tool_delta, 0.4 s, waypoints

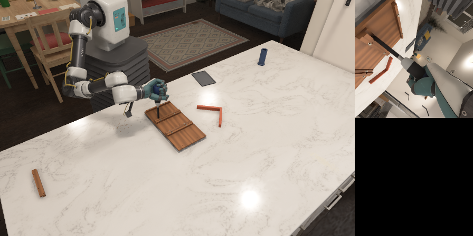R -34 656 884, 98 17 -7, 4 16 99, 0, tips 36 65 102, 20 36 71, 6 35 71, -9 30 67, -24 37 55. Base. Camera 832, -1 67 74, 100 1 0

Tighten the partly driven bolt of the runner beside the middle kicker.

R504500502500499499500t498507495i502509482m499510483r499511482l504501502 B500500500
